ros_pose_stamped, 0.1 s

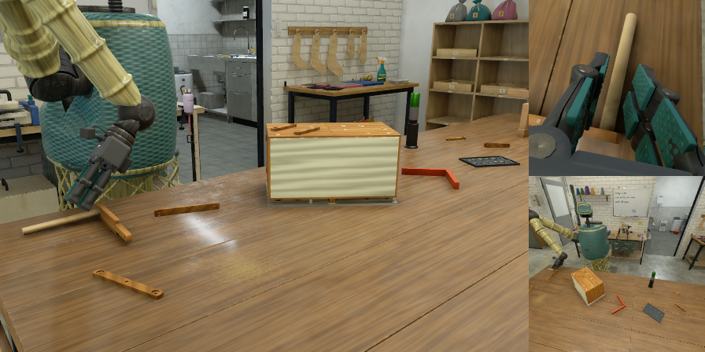R 515 -302 55, 12 -68 -73, -97 7 -22, 27. Base. Camera 1514 -576 387, -75 59 -29, 62 79 -1
pose: {position: {x: 0.5146, y: -0.3024, z: 0.0550}, orientation: {x: 0.603, y: -0.706, z: 0.318, w: 0.190}}
gripper: {position: 0.0269}
base: {forward: 0.0000, left: 0.0000, turn_left: 0.000}

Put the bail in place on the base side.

pose: {position: {x: 0.5147, y: -0.3022, z: 0.0448}, orientation: {x: 0.603, y: -0.707, z: 0.317, w: 0.189}}
gripper: {position: 0.0268}
